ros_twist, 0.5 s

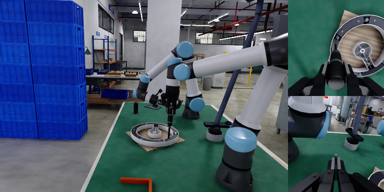R 282 -228 156, -92 30 -24, 27 95 18, 2. L 315 118 221, 1 -2 -100, 77 -64 2, 29. Camera 462 1150 542, 1 -97 -23, -100 -2 3

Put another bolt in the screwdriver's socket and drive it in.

right_twist: {linear: {x: -0.046, y: 0.177, z: 0.032}, angular: {x: -0.12, y: 0.48, z: -0.34}}
right_gripper: {position: 0.000}
left_twist: {linear: {x: 0.000, y: 0.000, z: 0.000}, angular: {x: 0.00, y: 0.00, z: 0.00}}
left_gripper: {position: 0.000}
